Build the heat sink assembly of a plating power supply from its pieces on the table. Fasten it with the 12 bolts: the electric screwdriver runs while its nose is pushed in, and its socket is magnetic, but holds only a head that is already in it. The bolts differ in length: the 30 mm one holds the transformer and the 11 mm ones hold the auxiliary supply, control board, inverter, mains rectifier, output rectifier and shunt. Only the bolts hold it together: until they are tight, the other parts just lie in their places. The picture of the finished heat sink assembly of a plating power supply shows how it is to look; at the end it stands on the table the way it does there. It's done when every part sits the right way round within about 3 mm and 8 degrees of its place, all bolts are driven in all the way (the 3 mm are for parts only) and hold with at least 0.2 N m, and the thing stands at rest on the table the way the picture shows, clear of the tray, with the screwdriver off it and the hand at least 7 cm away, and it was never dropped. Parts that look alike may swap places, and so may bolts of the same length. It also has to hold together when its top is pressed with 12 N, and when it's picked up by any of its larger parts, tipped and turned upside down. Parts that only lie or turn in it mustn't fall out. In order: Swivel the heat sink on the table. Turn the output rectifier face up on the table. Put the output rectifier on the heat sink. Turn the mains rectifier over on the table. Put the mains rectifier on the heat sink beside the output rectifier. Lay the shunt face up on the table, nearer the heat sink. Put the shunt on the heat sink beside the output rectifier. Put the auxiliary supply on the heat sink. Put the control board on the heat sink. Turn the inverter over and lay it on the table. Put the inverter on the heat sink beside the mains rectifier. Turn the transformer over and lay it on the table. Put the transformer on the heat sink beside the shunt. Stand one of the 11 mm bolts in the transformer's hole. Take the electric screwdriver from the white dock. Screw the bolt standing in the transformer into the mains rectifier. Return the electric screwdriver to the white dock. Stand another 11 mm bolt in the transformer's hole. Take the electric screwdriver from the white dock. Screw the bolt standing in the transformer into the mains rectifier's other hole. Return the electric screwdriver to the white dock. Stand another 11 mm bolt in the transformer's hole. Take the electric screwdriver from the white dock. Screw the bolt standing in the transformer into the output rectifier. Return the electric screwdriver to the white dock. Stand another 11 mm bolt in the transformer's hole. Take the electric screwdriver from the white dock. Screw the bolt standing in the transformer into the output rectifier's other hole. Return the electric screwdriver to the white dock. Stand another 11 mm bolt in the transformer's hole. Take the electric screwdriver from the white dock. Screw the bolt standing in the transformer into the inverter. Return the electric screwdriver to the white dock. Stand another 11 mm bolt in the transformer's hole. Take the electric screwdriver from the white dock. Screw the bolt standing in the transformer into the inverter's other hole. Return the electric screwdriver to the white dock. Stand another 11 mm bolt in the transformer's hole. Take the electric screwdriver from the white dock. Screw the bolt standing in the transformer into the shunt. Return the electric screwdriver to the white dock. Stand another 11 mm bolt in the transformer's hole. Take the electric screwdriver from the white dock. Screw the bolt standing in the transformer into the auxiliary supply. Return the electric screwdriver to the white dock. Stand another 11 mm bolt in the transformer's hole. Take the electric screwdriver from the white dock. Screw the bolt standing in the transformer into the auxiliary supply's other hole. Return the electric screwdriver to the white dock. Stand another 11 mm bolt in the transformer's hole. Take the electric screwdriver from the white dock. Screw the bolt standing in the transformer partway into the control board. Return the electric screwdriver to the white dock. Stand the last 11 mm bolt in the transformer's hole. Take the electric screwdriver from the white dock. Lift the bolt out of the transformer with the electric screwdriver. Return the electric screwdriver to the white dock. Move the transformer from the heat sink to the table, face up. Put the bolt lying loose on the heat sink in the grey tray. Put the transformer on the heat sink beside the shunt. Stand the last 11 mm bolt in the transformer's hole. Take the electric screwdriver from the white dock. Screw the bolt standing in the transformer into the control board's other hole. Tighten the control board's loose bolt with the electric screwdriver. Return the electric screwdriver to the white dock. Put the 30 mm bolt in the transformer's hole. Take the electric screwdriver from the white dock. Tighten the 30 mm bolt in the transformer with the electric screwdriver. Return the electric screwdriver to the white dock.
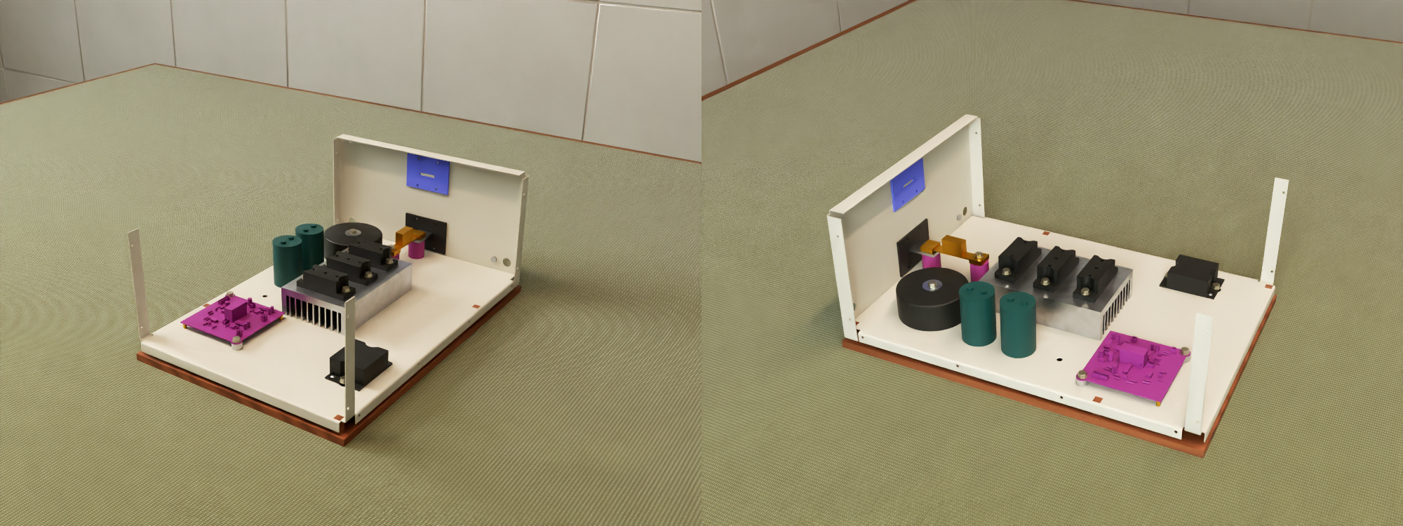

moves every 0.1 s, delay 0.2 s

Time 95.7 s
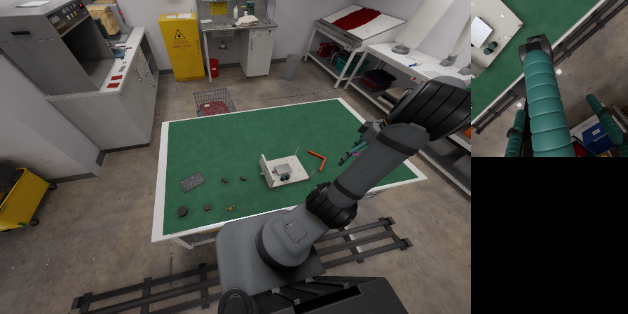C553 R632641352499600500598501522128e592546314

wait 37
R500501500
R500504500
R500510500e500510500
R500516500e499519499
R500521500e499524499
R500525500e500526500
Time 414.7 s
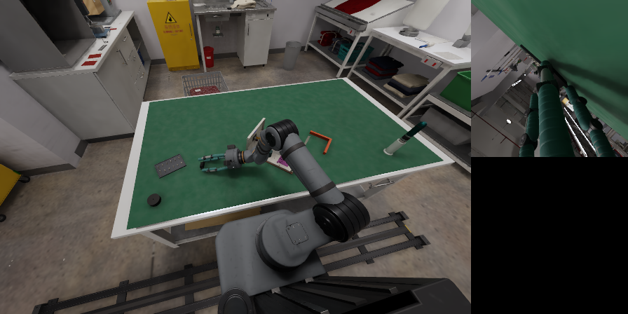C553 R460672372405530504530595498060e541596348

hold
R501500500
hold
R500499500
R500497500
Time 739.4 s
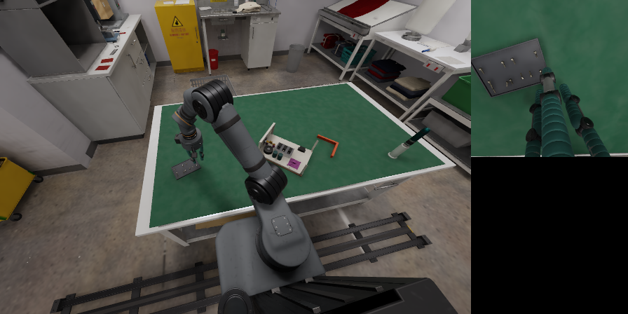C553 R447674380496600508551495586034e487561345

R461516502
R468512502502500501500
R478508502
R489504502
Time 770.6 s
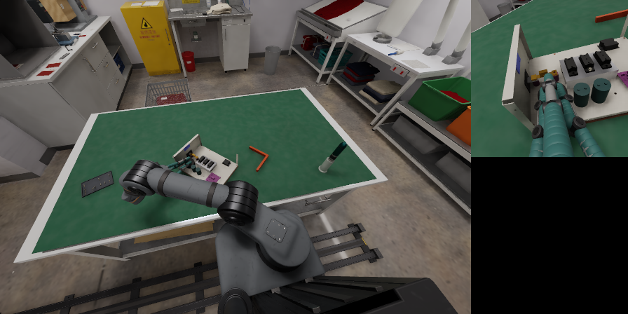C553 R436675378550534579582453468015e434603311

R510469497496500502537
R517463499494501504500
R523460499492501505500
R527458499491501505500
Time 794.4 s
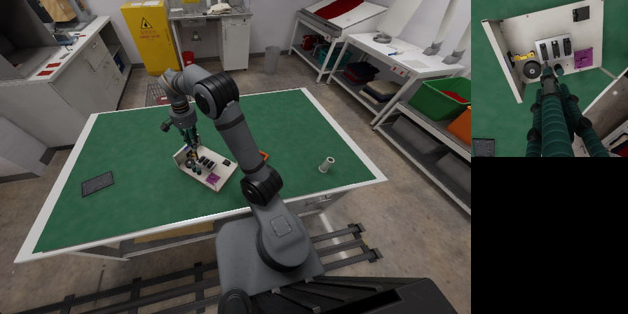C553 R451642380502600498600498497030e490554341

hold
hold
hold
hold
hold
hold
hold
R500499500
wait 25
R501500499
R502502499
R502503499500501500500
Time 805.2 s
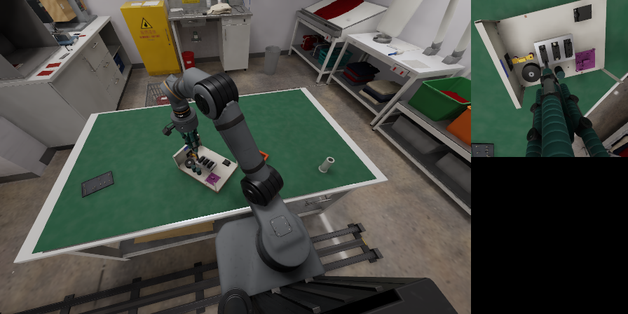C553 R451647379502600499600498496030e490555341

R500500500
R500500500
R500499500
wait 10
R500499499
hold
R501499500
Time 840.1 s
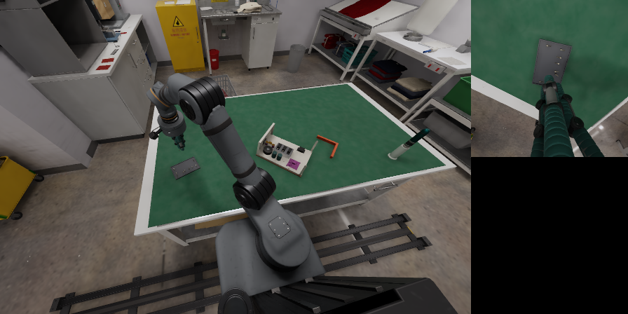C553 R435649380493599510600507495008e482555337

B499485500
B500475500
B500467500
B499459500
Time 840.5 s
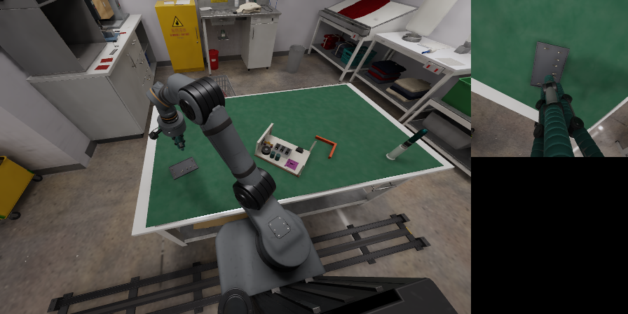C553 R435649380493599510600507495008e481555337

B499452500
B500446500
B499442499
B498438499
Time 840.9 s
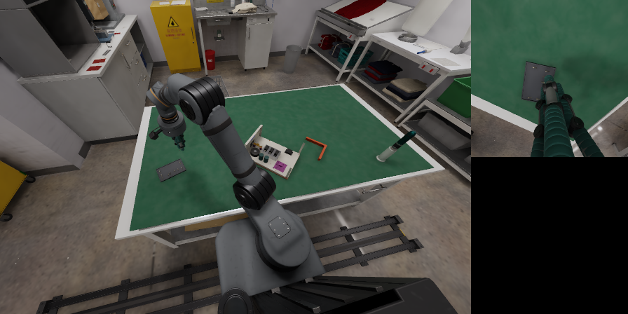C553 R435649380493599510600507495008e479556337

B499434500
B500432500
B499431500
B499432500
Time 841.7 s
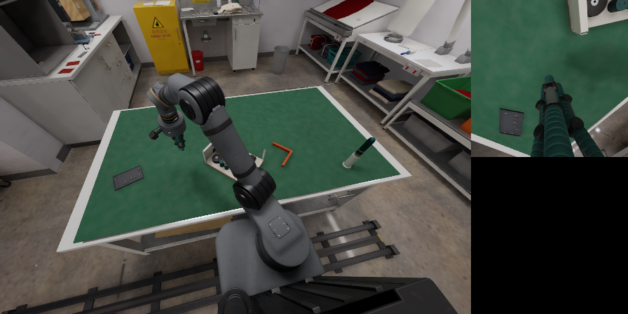C553 R435649380493599510600507495008e478555336

B500450499
B500457500
B499465500
B499473500
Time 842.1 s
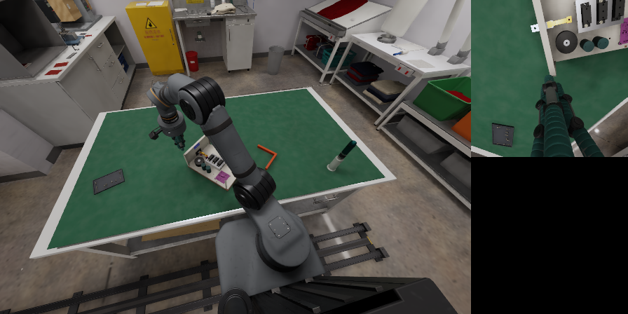C553 R435649380493599510600508495008e479555336

B500482500
B500490500
hold
hold
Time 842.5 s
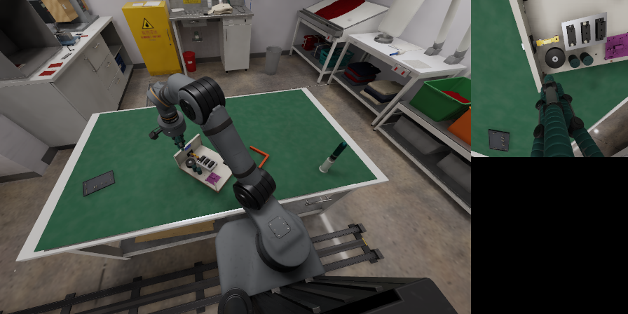C553 R435649380493599510600508495008e481556337

hold
hold
hold
hold
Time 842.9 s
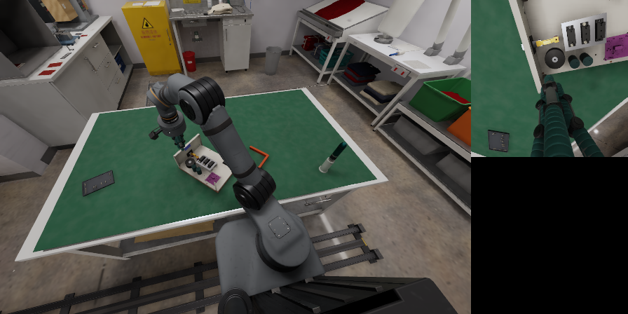C553 R435649380493599510600507495008e482555337

hold
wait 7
R500500500503500498500
R501500500507500495500
R502500499513501489500
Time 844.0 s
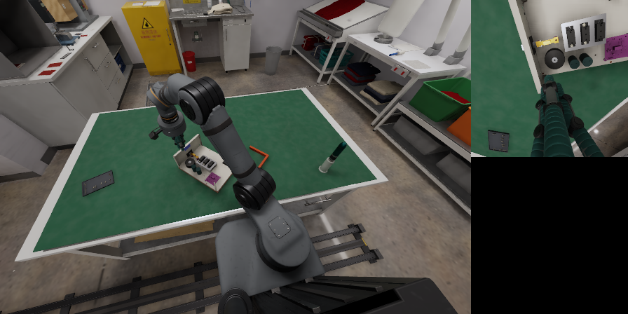C553 R435649380493599510600507495008e482556337

R503500499519502483500
R502504500523502481500
R502508501524502480500
R502515502522501482500
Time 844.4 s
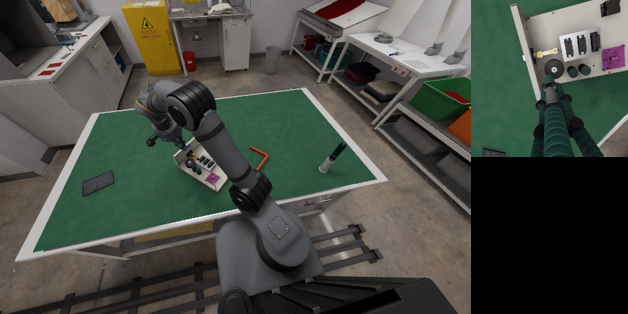C553 R436649380505597523600496494008e474555330

R501522502519501486500
R501527501516501488500
R501529500514501488500
R500528500513500490500
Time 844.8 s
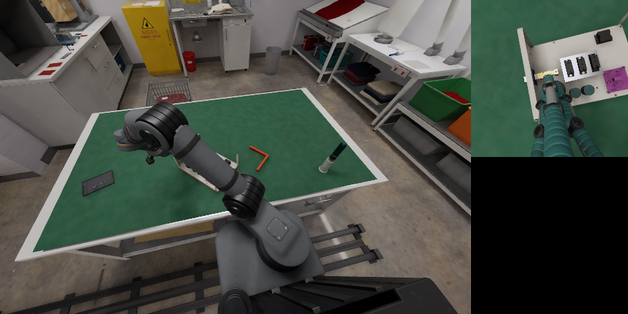C553 R437654381530580552595473487008e458564322

R501526500512500491500
R501519500509500493500
R501512500505500496500
R501506500
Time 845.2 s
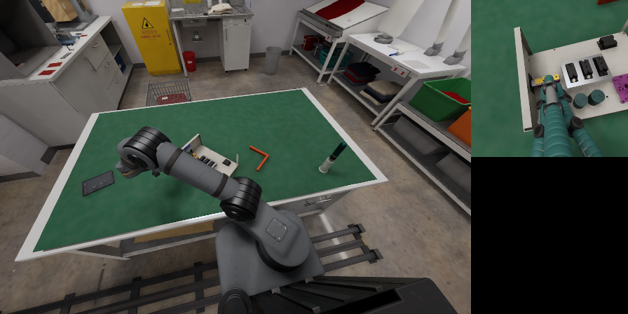C553 R438667381543560567589460478008e444581318

R501503499501500500500
hold
R499500500
hold
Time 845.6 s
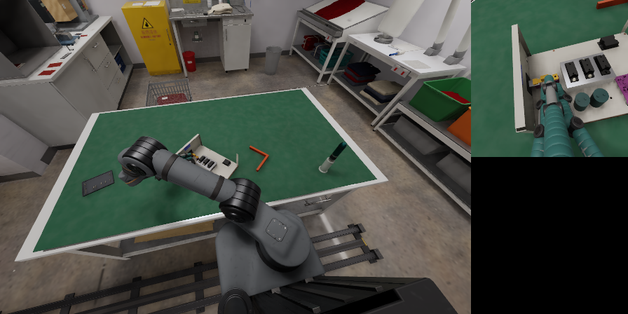C553 R438671381546555570587458475008e441586317

hold
hold
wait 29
R500501500501500499500
R500502499502500498500
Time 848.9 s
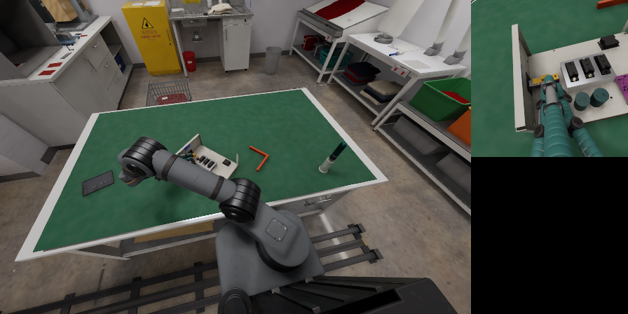C553 R438671381546554570588458475008e441586317

R499503498504500497500
R499503498505500497500
R499503498506499497500
R499503498506499496500
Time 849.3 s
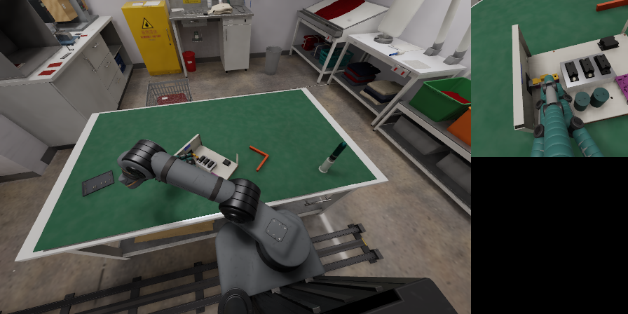C553 R438671381547551572586457474008e439589316

R499504498505500496500
R499504498505500497500
R499503498506500497500
R499503498505499497500
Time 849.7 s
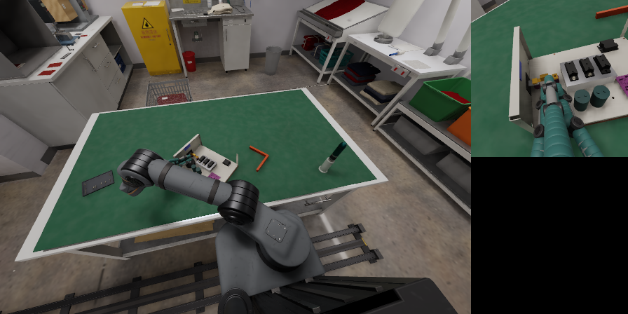C553 R437673380549542576584454471008e436596314

R499504499504500497500
R499504500503500498500
R500503500
R500502500
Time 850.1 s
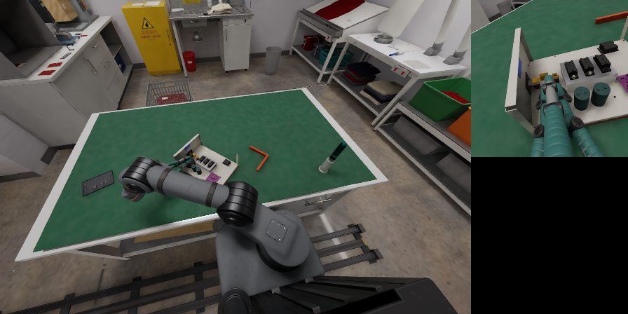C553 R437674379550535579582453468008e434602312

R500502500
hold
R499502500
hold
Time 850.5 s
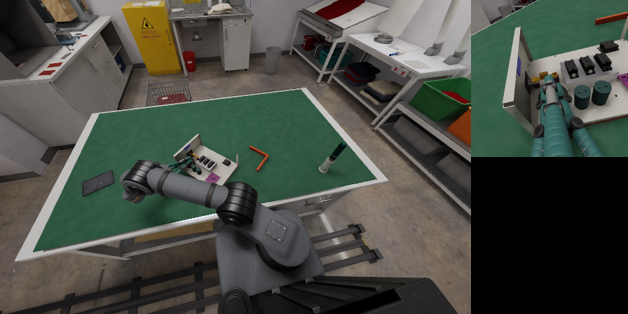C553 R437675379551533580582453467008e434604312

R500501500
hold
R501501500
R500501500
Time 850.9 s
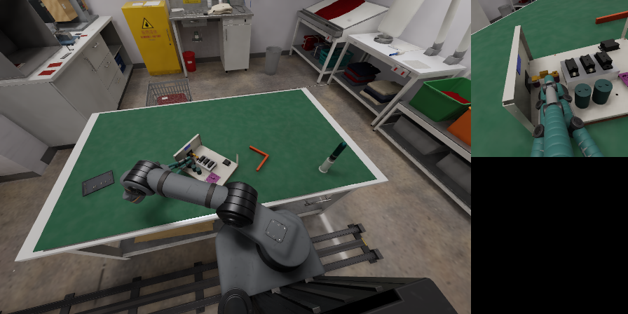C553 R437676379551533579582453467008e434605312

R500501500
R500501500
R500501500
R500501500
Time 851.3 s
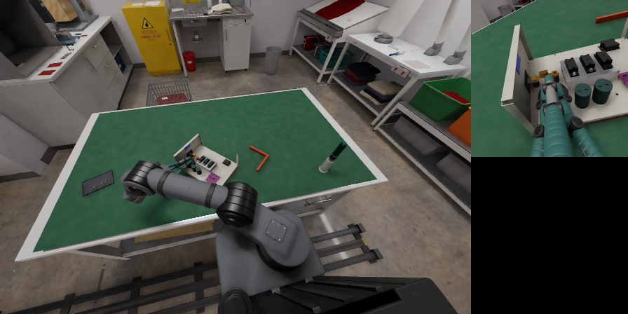C553 R437676379551533579582453467008e434605312

hold
hold
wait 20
R500500500500500499506
hold
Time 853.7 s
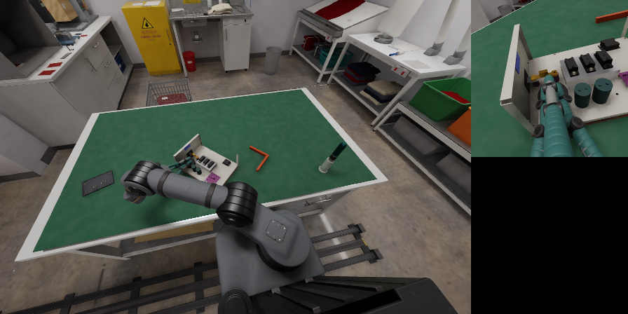C553 R437677379551533579582453467008e434606312

hold
hold
hold
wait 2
R500499499
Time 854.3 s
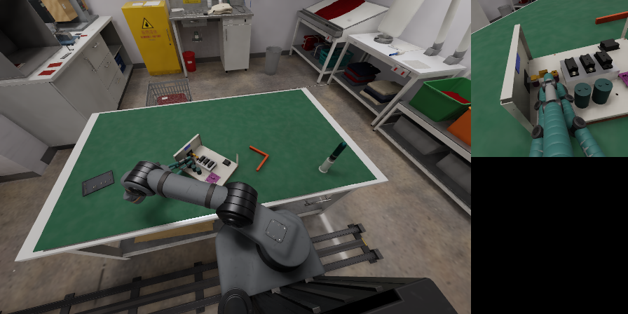C553 R437677379551533580581452467014e434606312

R499498499
R499496498
R499493497500500500506
R498488496
R499481496499500501540
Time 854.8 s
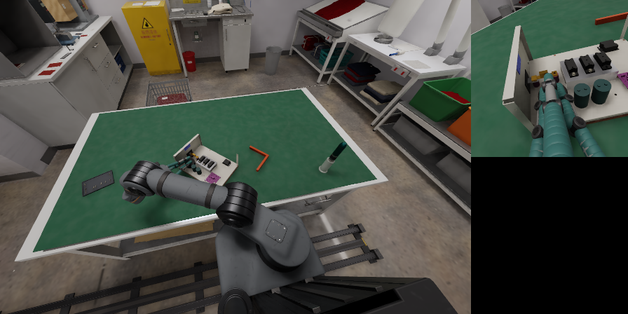C553 R437675379551533580581452467015e434605311

R505473496498500502540
R513467497496501503536
R519462498493501504500
R524459500491501505500
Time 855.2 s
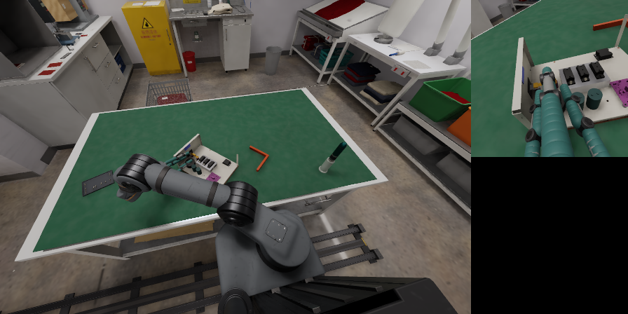C553 R438666377550536579583453469040e435596310

R528458500491501506500
R530458499491501506500
R529457499490501505500
R528458500490501505500
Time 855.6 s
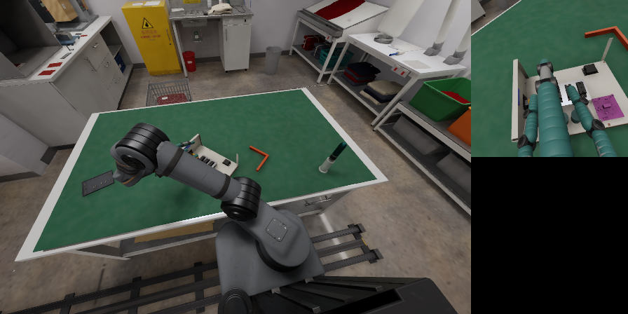C553 R448648377546550573587457475062e449570312

R529461500490501506500
R532466500489501506500
R537476500487501507500
R542486499485501508500
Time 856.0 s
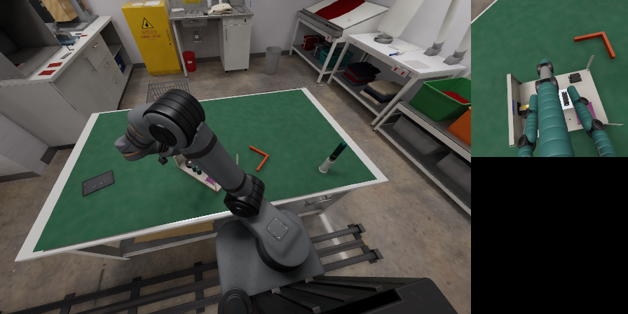C553 R461630376540565565591462482062e473550313

R547494499484501509500
R551499499483501510500
R552501499482501511500
R552501498482501511500
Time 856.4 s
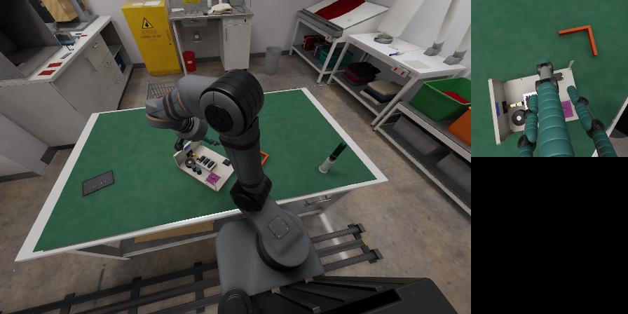C553 R480625375530583547595472489062e501541312

R550501498482501511500
R550501498483501510500
R550500499486500508500
R551500499489500506500
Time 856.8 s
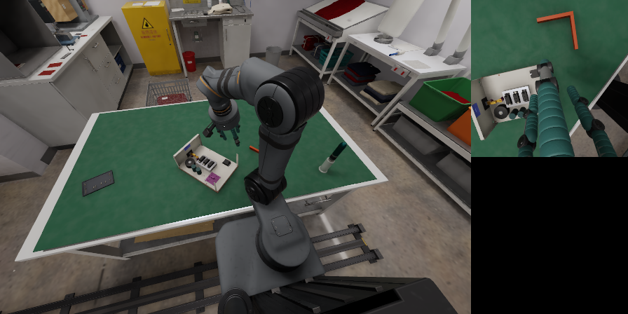C553 R502626374515596523599486494062e524539312

R552500498492500504500
R552500498495500503500
R552500499496500502500
R552500499496500502500
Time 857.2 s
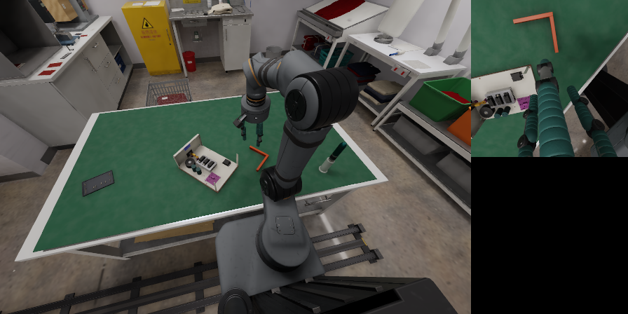C553 R525626374505600509600495496062e537539313

R552501500496500502500
R552501501496500501500
R552500500497500501500
R552500500498500501500
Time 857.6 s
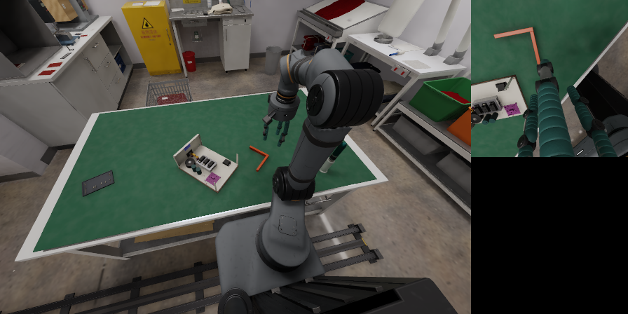C553 R548626374501600503600499496062e547539314

R552500500
R552501500
R552501500
R552500500
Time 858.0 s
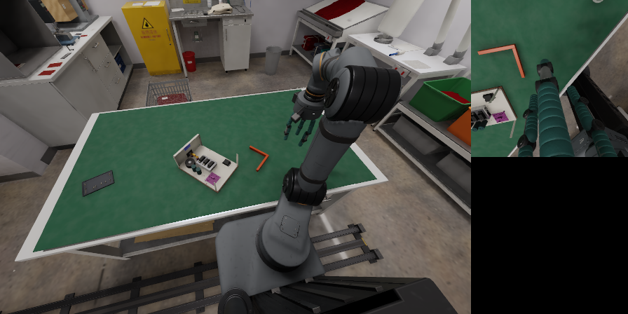C553 R567626374499600500600501496062e557540318

R552500500
R552500500
R552500501500500499500
R552500501
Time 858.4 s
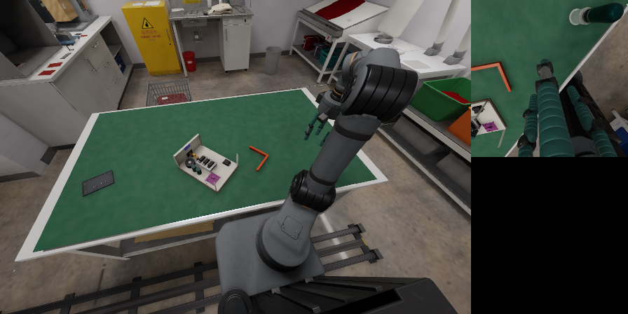C553 R593626374499600500600501496062e568541321

R552500500
R550501500
R541506500
R531510500
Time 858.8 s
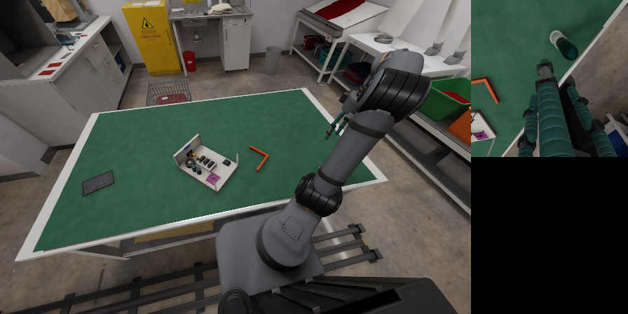C553 R616626374499600500600501496062e581546326

R519511501
R509509500
R503505500
R500501500
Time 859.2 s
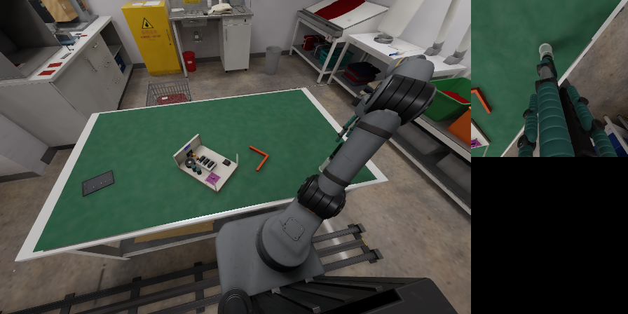C553 R628630375499600500600501497062e590550330

hold
hold
hold
hold
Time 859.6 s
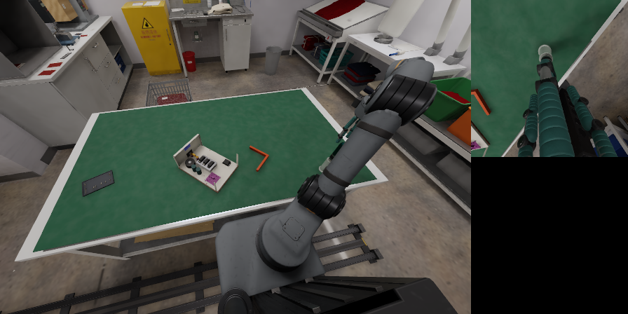C553 R628630375500600500600501496062e591550330

hold
R500502500500500500494
R500505500
R500512500
R500520500
R500528500500501499500
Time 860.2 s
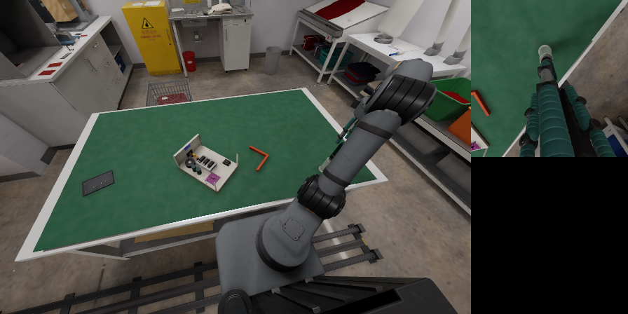C553 R628632375500600500600500496056e591550330

R501533500
R500535500
R501534500
R501529500
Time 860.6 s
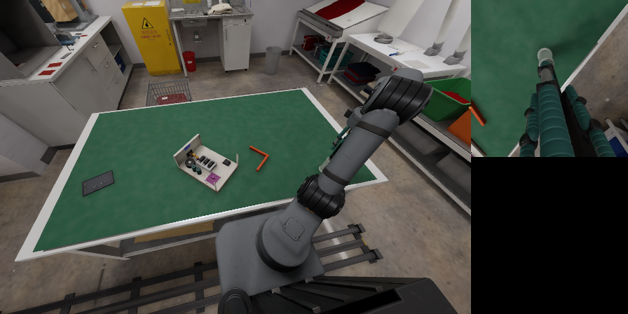C553 R629645375500600500600500495056e592552332

R500522500
R500515500
R500509500
R500504500500500500460
